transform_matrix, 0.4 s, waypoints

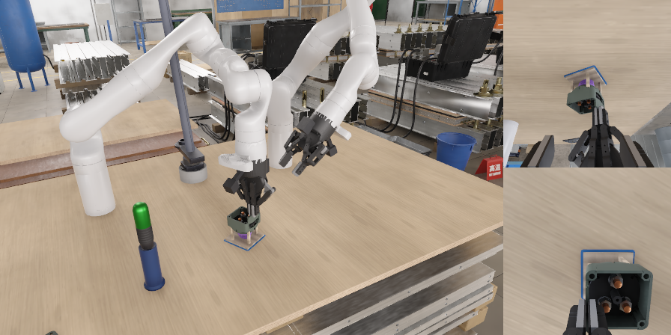R 452 20 109, 0 0 -100, -89 -46 0, 2. L 425 152 188, 1 -70 -71, 100 1 0, 60. Camera 1184 -330 605, -82 39 -43, 45 89 -3
right matrix: 0.464 -0.886 -0.002 0.452 -0.886 -0.464 0.004 0.020 -0.004 0.000 -1.000 0.109; gripper: 0.002
left matrix: -0.004 1.000 0.006 0.425 0.709 0.007 -0.705 0.152 -0.705 0.002 -0.709 0.188; gripper: 0.060

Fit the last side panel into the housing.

right matrix: 0.466 -0.885 0.000 0.452 -0.885 -0.466 0.006 0.019 -0.006 -0.003 -1.000 0.105; gripper: 0.000
left matrix: -0.007 1.000 0.005 0.425 0.715 0.008 -0.700 0.151 -0.700 -0.001 -0.715 0.187
